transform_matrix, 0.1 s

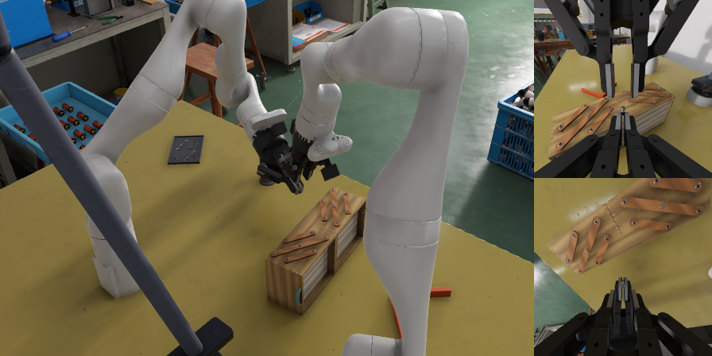R 397 80 237, 11 30 -95, -94 34 0, 20. L 409 114 183, -32 -88 -35, -94 34 -1, 2. Camera -348 -544 945, 57 56 -60, 68 -73 -4
right matrix: -0.327 -0.939 0.109 0.397 -0.889 0.345 0.301 0.080 -0.320 0.002 -0.947 0.237; gripper: 0.020
left matrix: -0.126 -0.940 -0.317 0.409 -0.322 0.341 -0.883 0.114 0.938 -0.009 -0.346 0.183; gripper: 0.002

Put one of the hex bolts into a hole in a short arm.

right matrix: -0.321 -0.940 0.113 0.397 -0.889 0.340 0.307 0.082 -0.328 -0.002 -0.945 0.232
left matrix: -0.126 -0.940 -0.317 0.409 -0.322 0.341 -0.883 0.114 0.938 -0.009 -0.345 0.183; gripper: 0.003
